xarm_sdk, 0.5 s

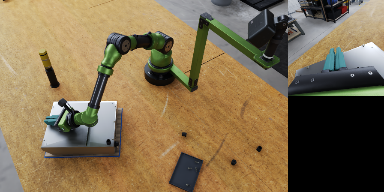R 613 30 86, 62 -68 -38, -74 -68 1, 6. Camera 634 804 997, -36 -55 -75, -83 56 -1
arm.set_servo_cartesian([612.7, 29.7, 86.5, 179.1, -67.6, -46.6])
arm.set_gripper_position(55)

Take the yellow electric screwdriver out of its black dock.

arm.set_servo_cartesian([613.1, 29.5, 90.1, 179.1, -67.5, -46.5])
arm.set_gripper_position(190)
